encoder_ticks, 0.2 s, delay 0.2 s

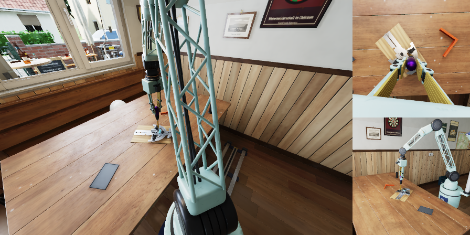R joints 36 24 112 0 43 -23, 566 -397 971, 1 -1 -100, -23 -97 1, 34. Torso joints 12. Base. Head -56 37. Camera 28 138 1456, 45 -67 -60, -83 -56 0
2463,2318,3326,2046,2536,1789,34,12,0,0,2048,1409,2466

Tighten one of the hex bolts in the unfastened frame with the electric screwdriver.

2463,2320,3327,2044,2535,1789,0,12,0,0,2048,1409,2466
